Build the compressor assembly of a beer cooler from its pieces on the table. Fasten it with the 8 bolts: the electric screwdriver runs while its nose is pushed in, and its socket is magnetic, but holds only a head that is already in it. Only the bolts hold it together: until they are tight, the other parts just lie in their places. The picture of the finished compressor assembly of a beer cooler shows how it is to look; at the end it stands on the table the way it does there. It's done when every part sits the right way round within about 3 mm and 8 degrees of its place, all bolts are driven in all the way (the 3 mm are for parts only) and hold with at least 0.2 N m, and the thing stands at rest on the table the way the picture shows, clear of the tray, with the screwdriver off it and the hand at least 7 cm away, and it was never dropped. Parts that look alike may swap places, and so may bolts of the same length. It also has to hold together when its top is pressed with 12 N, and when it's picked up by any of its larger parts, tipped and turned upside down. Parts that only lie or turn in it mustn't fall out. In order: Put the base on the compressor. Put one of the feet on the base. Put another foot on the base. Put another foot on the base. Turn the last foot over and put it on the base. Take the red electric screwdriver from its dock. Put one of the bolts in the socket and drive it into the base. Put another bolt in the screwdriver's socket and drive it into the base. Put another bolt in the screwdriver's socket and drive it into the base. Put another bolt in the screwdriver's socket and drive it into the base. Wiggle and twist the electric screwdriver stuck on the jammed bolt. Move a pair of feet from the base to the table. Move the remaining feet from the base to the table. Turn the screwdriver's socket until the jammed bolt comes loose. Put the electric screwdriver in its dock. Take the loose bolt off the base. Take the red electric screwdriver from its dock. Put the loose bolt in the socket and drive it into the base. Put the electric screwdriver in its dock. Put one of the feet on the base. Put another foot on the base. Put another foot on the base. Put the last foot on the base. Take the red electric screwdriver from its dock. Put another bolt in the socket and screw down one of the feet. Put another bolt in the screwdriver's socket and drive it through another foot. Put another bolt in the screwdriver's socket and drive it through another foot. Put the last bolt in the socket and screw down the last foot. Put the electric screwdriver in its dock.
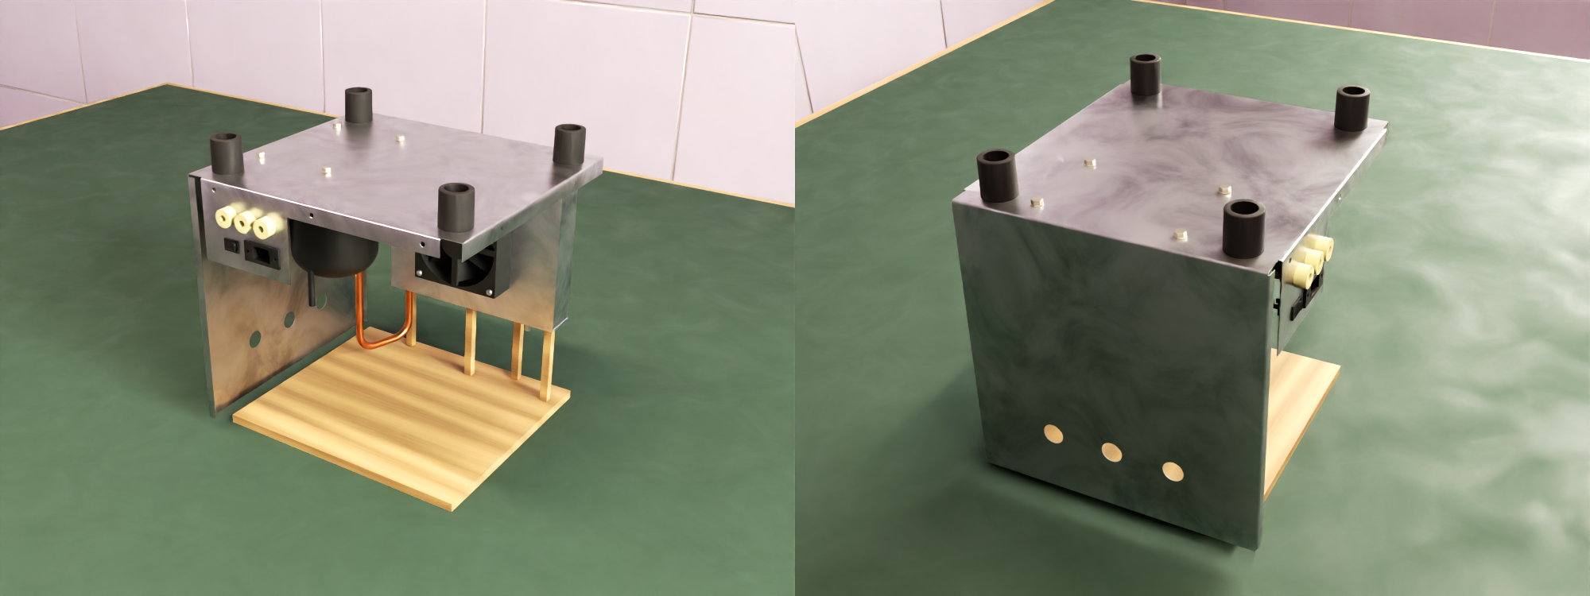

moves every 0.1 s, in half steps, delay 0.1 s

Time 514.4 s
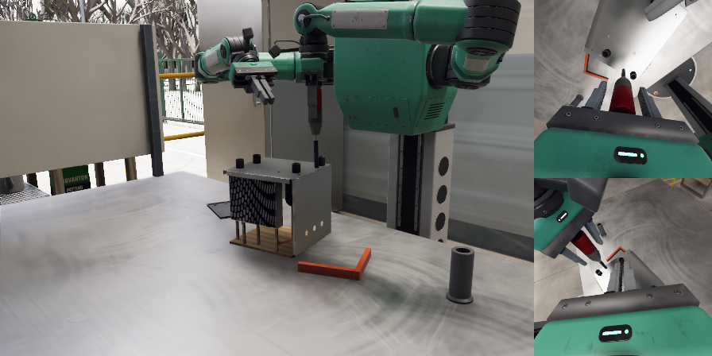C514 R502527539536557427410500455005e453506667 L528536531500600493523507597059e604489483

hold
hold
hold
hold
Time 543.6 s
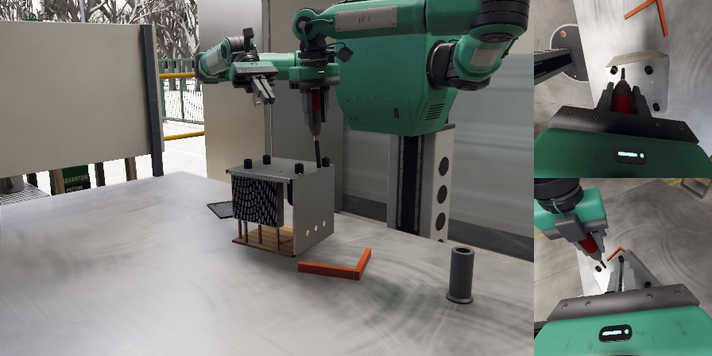C514 R502526539536557427410500455005e453507667 L529539529504600505415506447033e608483483

hold
hold
hold
L496500498
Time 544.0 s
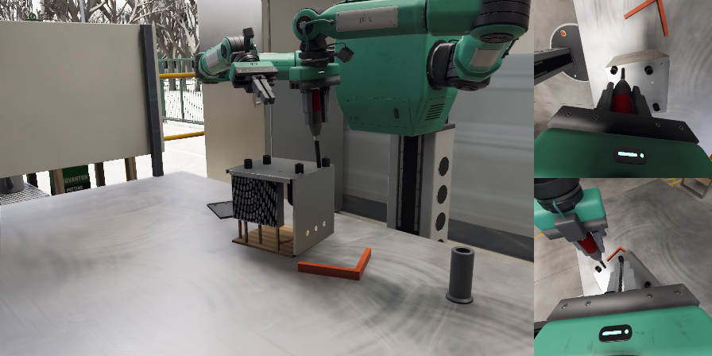C514 R502526539536557427410500455005e453507667 L529539529504600505415506447034e609483483

hold
hold
L497500500498498504500
L500500500496498504500
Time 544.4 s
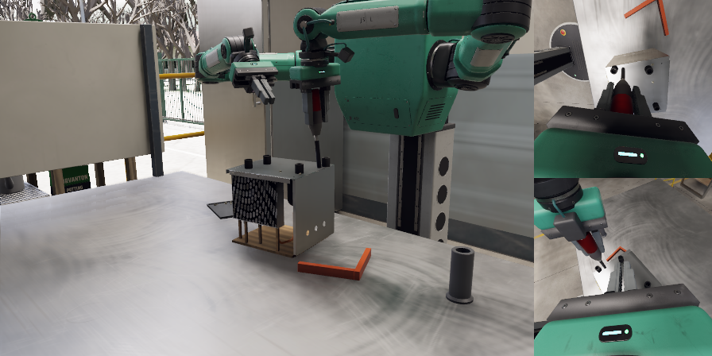C514 R502526539536557427410500455005e453507667 L529539529504600506415506447034e609483483

L501502501494500505500
L503500500493500507500
L504498502493500507500
L504498502493500507500
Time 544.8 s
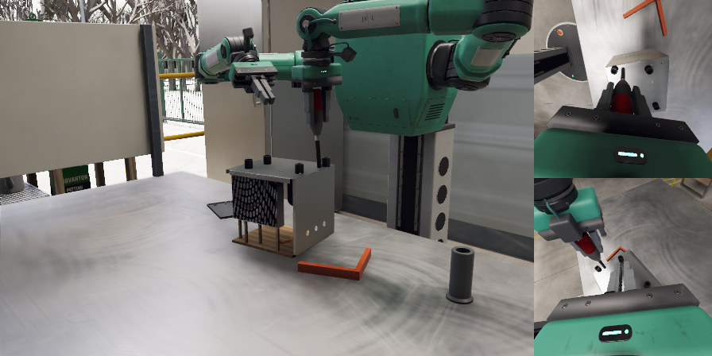C514 R502527539536557427410500455005e453507667 L530539530501600503415503447033e610482482

L504498502491502505500
L503502500494502505526e503490500
hold
hold
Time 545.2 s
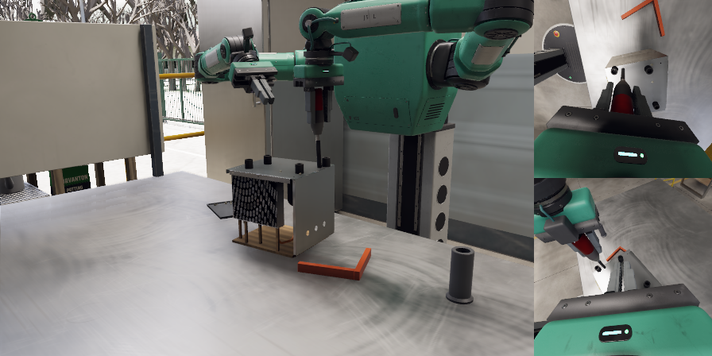C514 R502526539536557427410500455005e453506667 L530539530499600501415500447057e611481482

hold
hold
hold
hold
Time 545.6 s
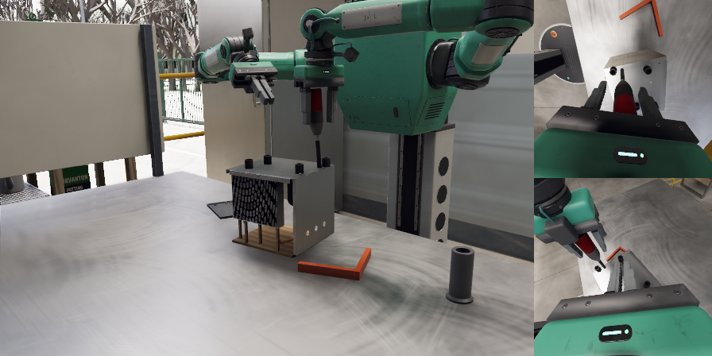C514 R502527539536557427410500455005e453506667 L530539530498600500415498448060e611481482

hold
hold
hold
hold
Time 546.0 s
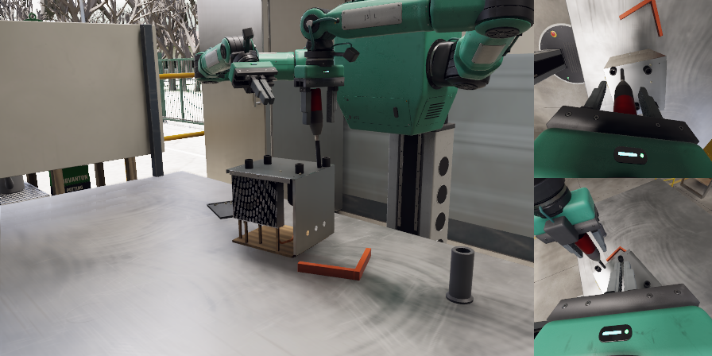C514 R502527539536557427410500455005e453506667 L530539530498600500415498448060e611481482

hold
hold
hold
hold
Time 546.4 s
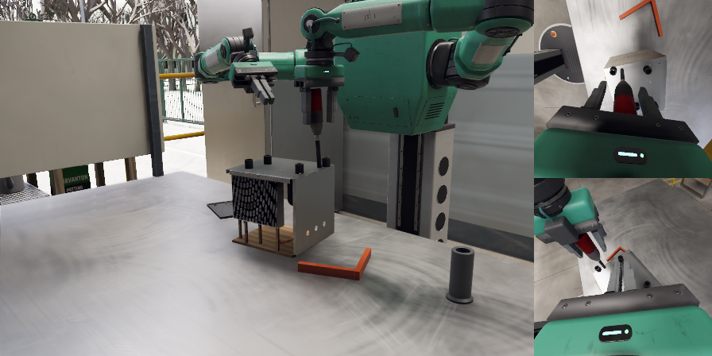C514 R502527539536557427410500455005e453506667 L530539530498600500415498448060e611481482

hold
hold
hold
hold
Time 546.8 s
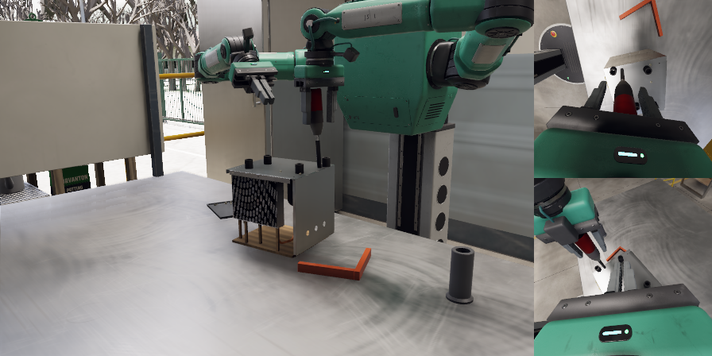C514 R502527539536557427410500455005e453506667 L530539530498600500415498448060e611481482

hold
hold
hold
hold
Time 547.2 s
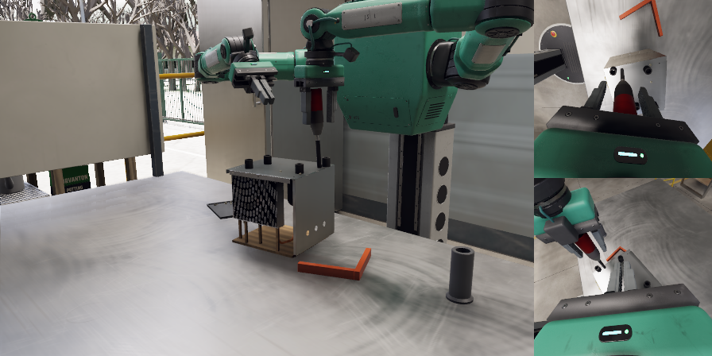C514 R502527539536557427410500455005e453506667 L530539530498600500415498448060e611481482

hold
hold
hold
hold
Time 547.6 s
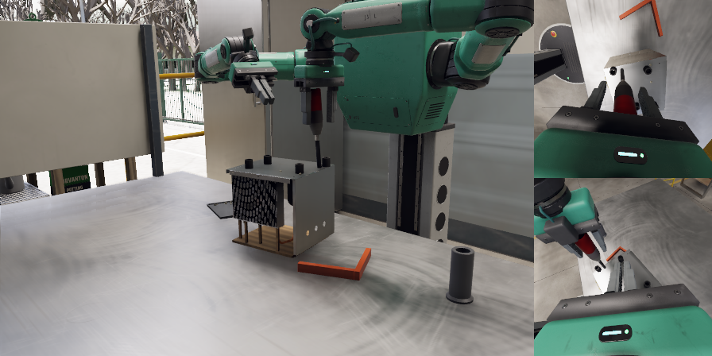C514 R502527539536557427410500455005e453506667 L530539530498600500415498448060e611481482

hold
hold
hold
hold
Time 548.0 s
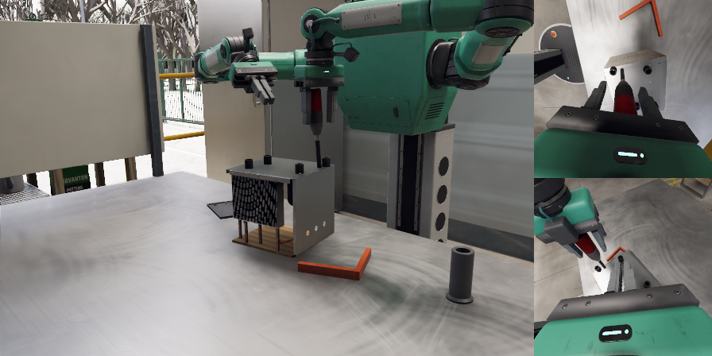C514 R502527539536557427410500455005e453506667 L530539530498600500415498448060e611481482

hold
hold
hold
hold
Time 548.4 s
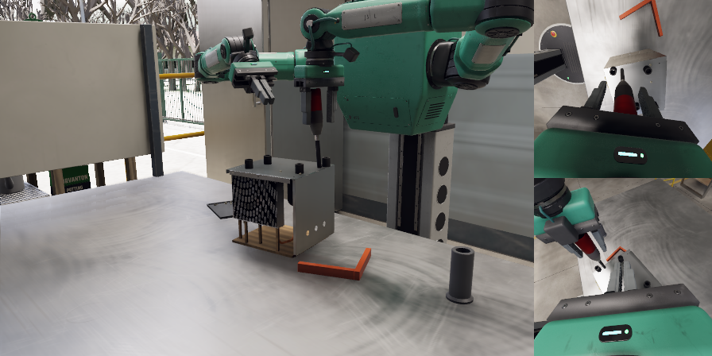C514 R502527539536557427410500455005e453506667 L530539530498600500415498448060e611481482

hold
hold
hold
hold
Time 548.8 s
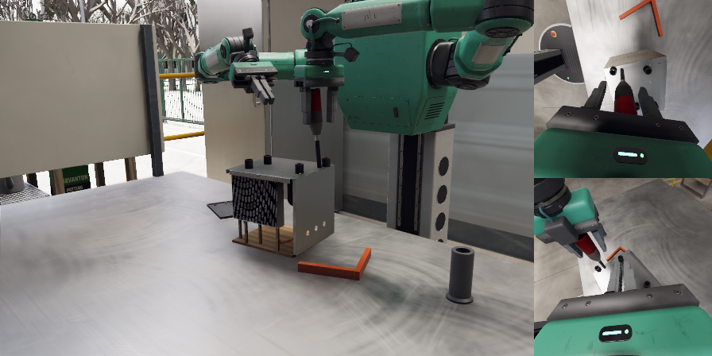C514 R502527539536557427410500455005e453506667 L530539530498600500415498448060e611481482

hold
hold
hold
hold
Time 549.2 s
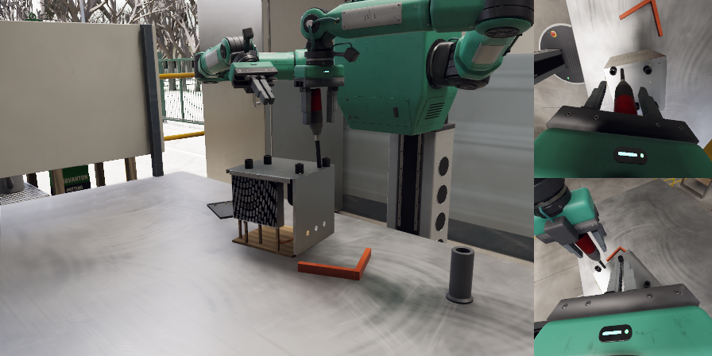C514 R502527539536557427410500455005e453506667 L530539530498600500415498448060e611481482

hold
hold
hold
hold
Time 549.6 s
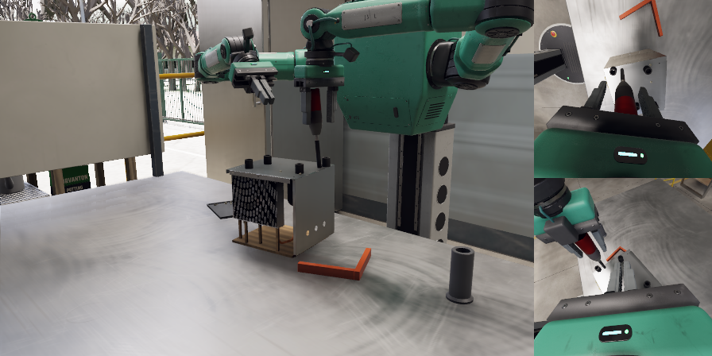C514 R502527539536557427410500455005e453506667 L530539530498600500415498448060e611481482

hold
hold
hold
hold
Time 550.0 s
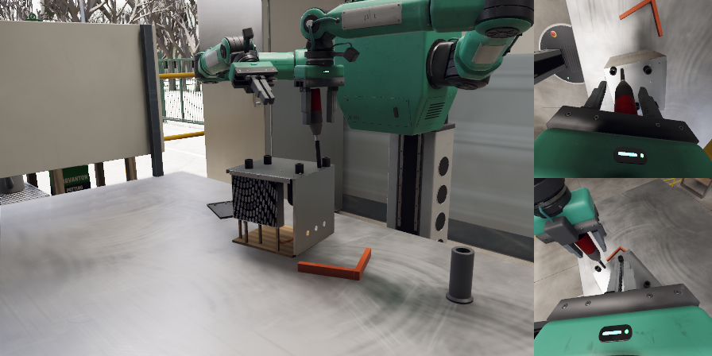C514 R502527539536557427410500455005e453506667 L530539530498600500415498448060e611481482

hold
hold
hold
hold
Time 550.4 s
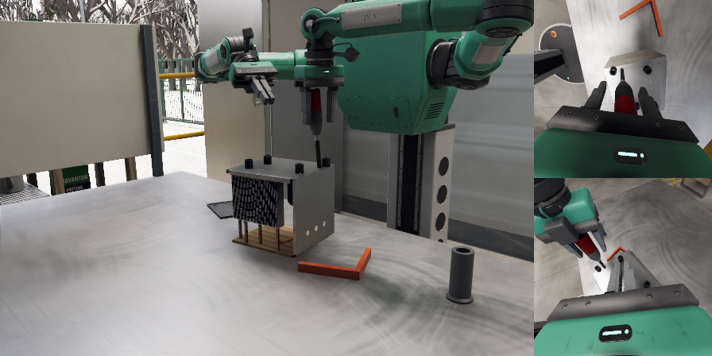C514 R502527539536557427410500455005e453506667 L530539530498600500415498448060e611481482

hold
hold
hold
hold
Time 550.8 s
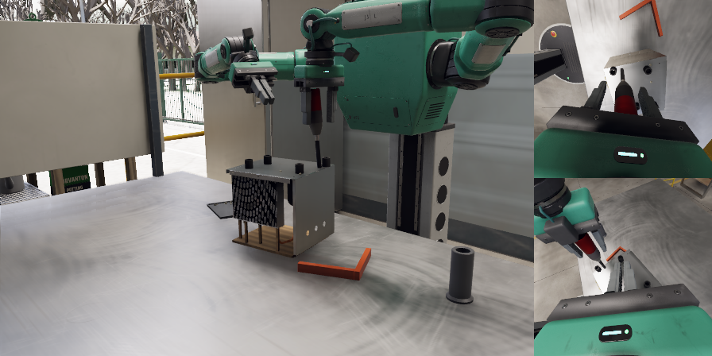C514 R502527539536557427410500455005e453506667 L530539530498600500415498448060e611481482

hold
hold
hold
hold
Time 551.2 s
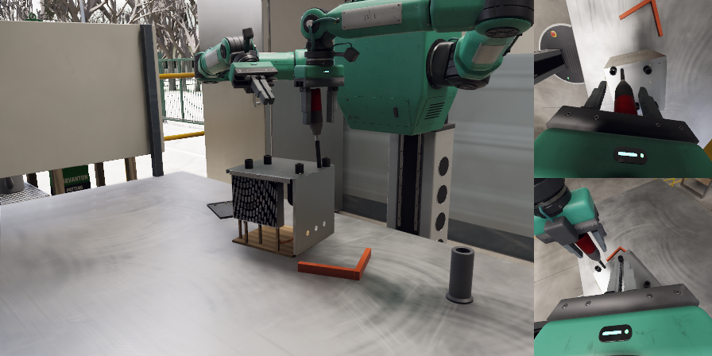C514 R502527539536557427410500455005e453506667 L530539530498600500415498448060e611481482

hold
hold
hold
hold
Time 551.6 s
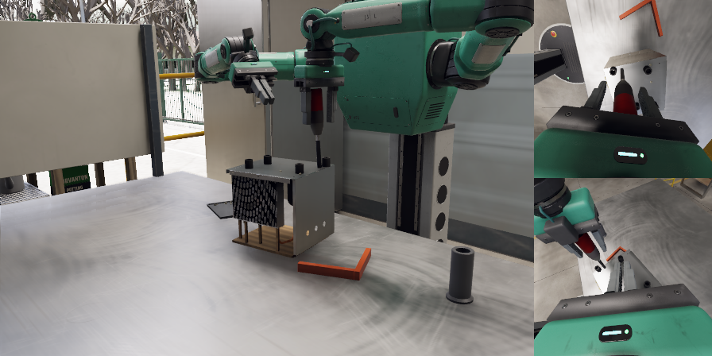C514 R502527539536557427410500455005e453506667 L530539530498600500415498448060e611481482

hold
hold
hold
hold
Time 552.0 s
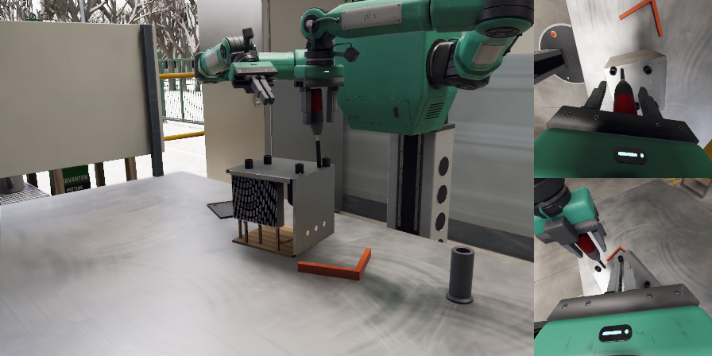C514 R502527539536557427410500455005e453506667 L530539530498600500415498448060e611481482

hold
hold
hold
hold
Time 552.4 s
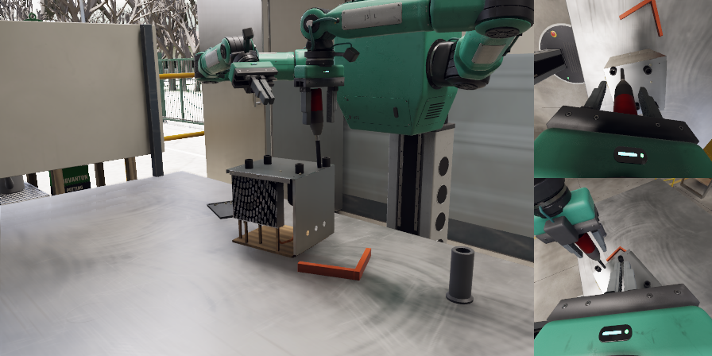C514 R502527539536557427410500455005e453506667 L530539530498600500415498448060e611481482

hold
hold
hold
hold
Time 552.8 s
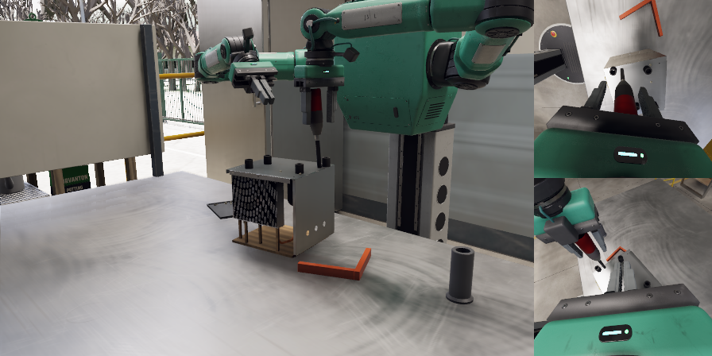C514 R502527539536557427410500455005e453506667 L530539530498600500415498448060e611481482

hold
hold
hold
hold
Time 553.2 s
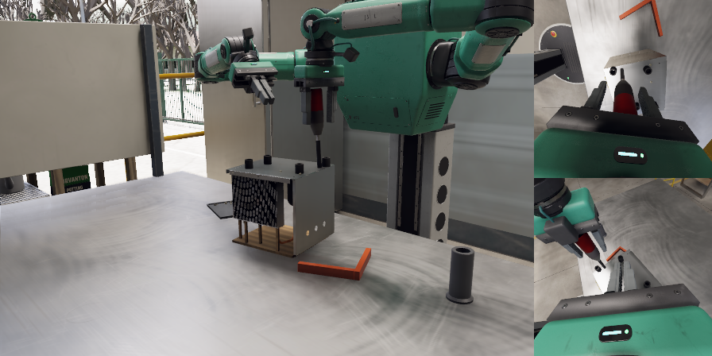C514 R502527539536557427410500455005e453506667 L530539530498600500415498448060e611481482

hold
hold
hold
hold
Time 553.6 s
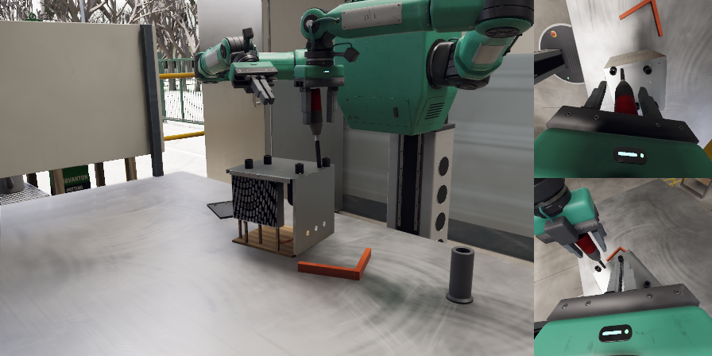C514 R502527539536557427410500455005e453506667 L530539530498600500415498448060e611481482

hold
hold
hold
hold
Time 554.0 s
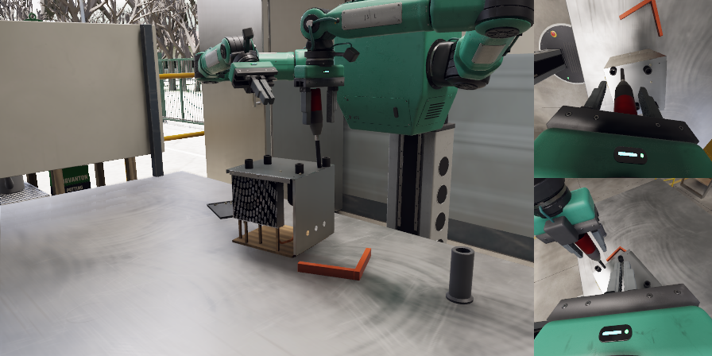C514 R502527539536557427410500455005e453506667 L530539530498600500415498448060e611481482

hold
hold
hold
hold
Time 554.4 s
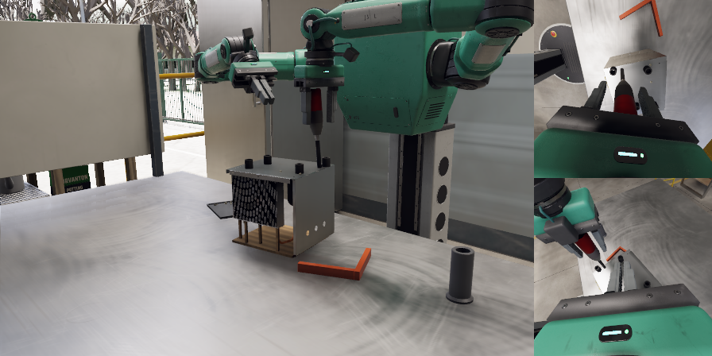C514 R502527539536557427410500455005e453506667 L530539530498600500415498448060e611481482

hold
hold
hold
hold
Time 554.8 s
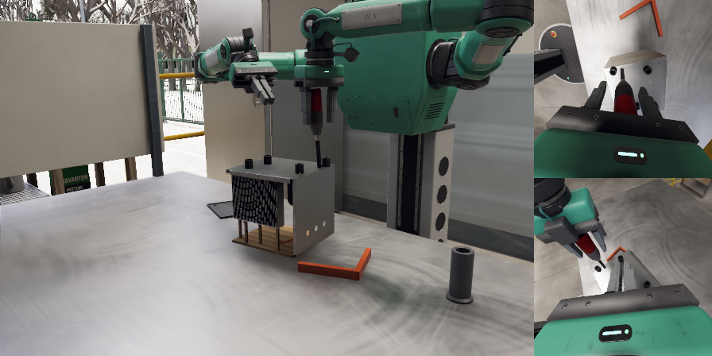C514 R502527539536557427410500455005e453506667 L530539530498600500415498448060e611481482

hold
hold
hold
hold
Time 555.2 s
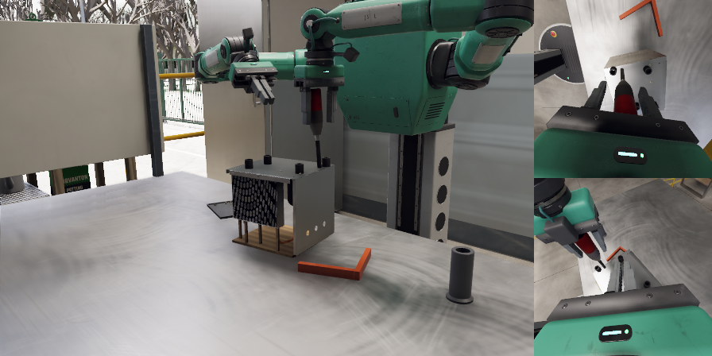C514 R502527539536557427410500455005e453506667 L530539530498600500415498448060e611481482

hold
hold
hold
hold
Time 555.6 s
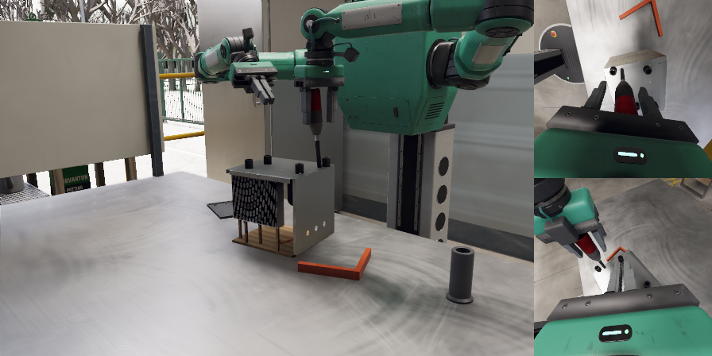C514 R502527539536557427410500455005e453506667 L530539530498600500415498448060e611481482

hold
hold
hold
hold
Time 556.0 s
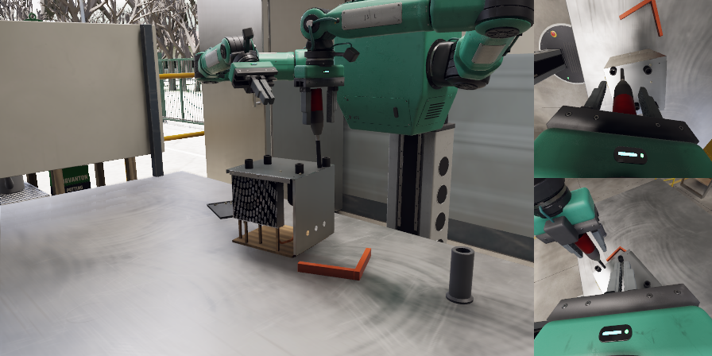C514 R502527539536557427410500455005e453506667 L530539530498600500415498448060e611481482

hold
hold
hold
hold
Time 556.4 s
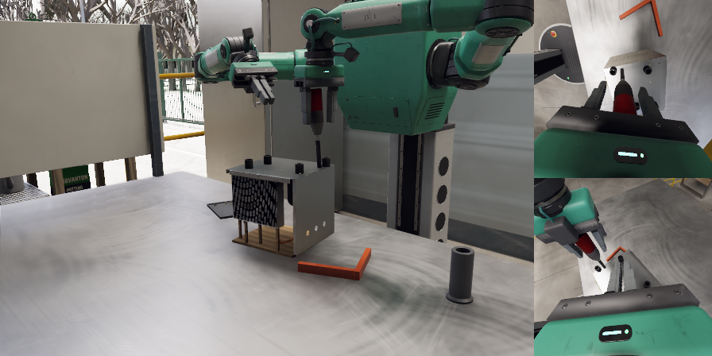C514 R502527539536557427410500455005e453506667 L530539530498600500415498448060e611481482

hold
hold
hold
hold
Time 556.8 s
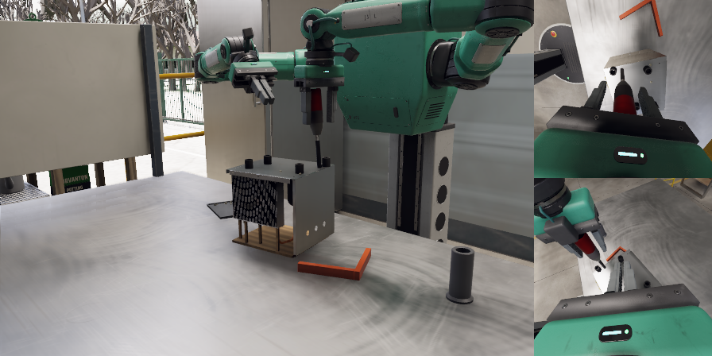C514 R502527539536557427410500455005e453506667 L530539530498600500415498448060e611481482

hold
hold
hold
hold
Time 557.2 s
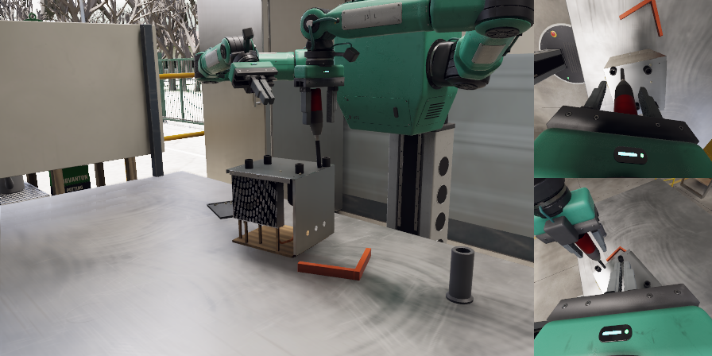C514 R502527539536557427410500455005e453506667 L530539530498600500415498448060e611481482

hold
hold
R501504504503498503500 L503494500
R498512507507498505500 L503490500
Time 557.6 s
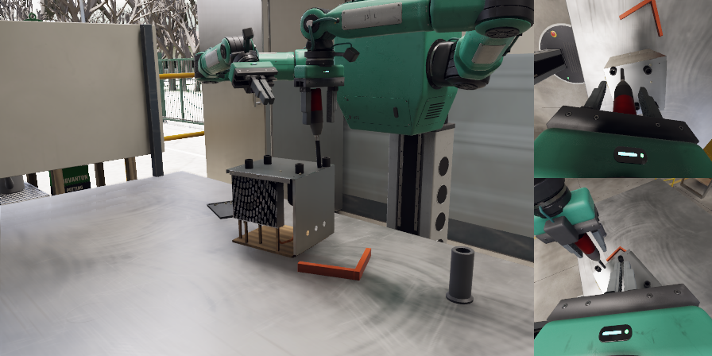C514 R502527539536558427411499455005e453506667 L530539530498600500415498448060e611481482

R497524511511498506500 L504488496
R493538517516496509531 L509486489
R492552524525494513500 L514486480
R493560528527494516500e501486483 L520486469
